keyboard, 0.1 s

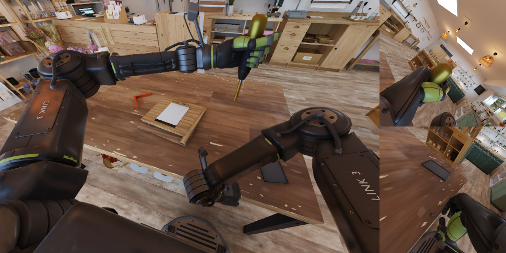R 125 522 158, 0 99 17, 100 0 1, 0, tips 18 36 106, 19 58 108, 7 44 74, -10 40 66, -22 40 59. L 198 94 327, 69 -7 -72, -70 15 -70, 0, tips 36 -63 102, 20 -35 72, 6 -34 72, -8 -29 67, -21 -28 66. Base. Head 17 47. Camera 543, 0 73 68, 100 0 0

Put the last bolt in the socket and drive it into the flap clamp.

R> d1 f1 w1
